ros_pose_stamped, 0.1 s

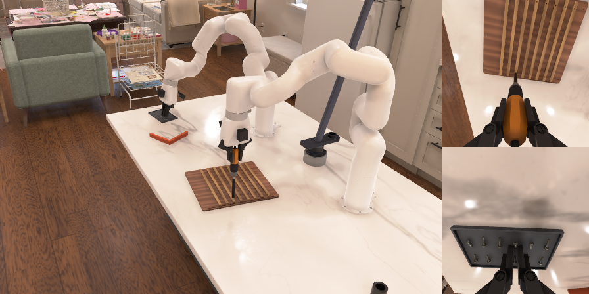R 434 -705 791, 22 3 -97, -20 98 -2, 7. L 476 112 971, 0 0 -100, -100 0 0, 27. Camera 1141 1253 1740, -41 -77 -49, -89 46 2
right_pose: {position: {x: 0.4335, y: -0.7053, z: 0.7910}, orientation: {x: -0.101, y: 0.988, z: 0.001, w: 0.113}}
right_gripper: {position: 0.0068}
left_pose: {position: {x: 0.4757, y: 0.1122, z: 0.9710}, orientation: {x: -0.707, y: 0.707, z: 0.000, w: 0.000}}
left_gripper: {position: 0.0266}

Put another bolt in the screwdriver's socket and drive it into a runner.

right_pose: {position: {x: 0.4335, y: -0.7059, z: 0.7900}, orientation: {x: -0.101, y: 0.988, z: 0.001, w: 0.113}}
right_gripper: {position: 0.0000}
left_pose: {position: {x: 0.4747, y: 0.1123, z: 0.9660}, orientation: {x: -0.708, y: 0.707, z: 0.000, w: 0.000}}
left_gripper: {position: 0.0011}
